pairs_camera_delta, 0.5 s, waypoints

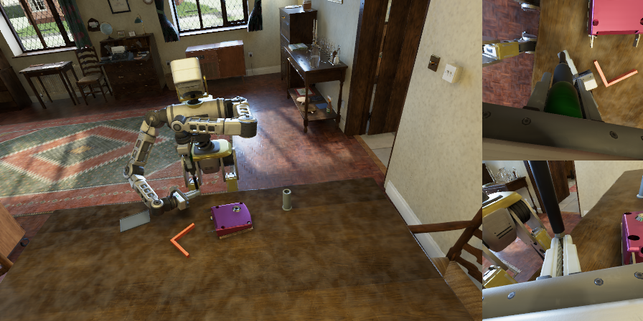R -225 163 1366, 78 -27 57, 62 39 -68, 5. L -239 13 1268, 12 82 57, 1 57 -82, 34. Base. Camera 987, -11 -82 -57

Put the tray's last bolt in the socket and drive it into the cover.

R: position x=-1 y=-3 z=-1 grip=-5 | L: position x=+0 y=-1 z=+0 rotation rx=+0.0 ry=+0.0 rz=+0.0 grip=-10 | base forward=+0 left=+0 turn_left=+0.0
